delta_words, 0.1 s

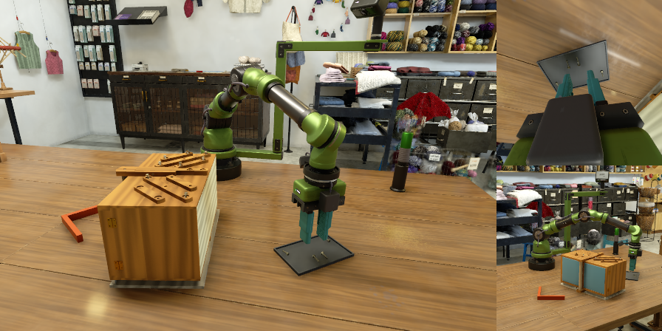R 142 344 554, -2 100 3, -94 0 -35, 31. Camera 400, 0 33 95, 100 -1 0

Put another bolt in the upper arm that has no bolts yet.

R down 11 near 1 tipaway 0
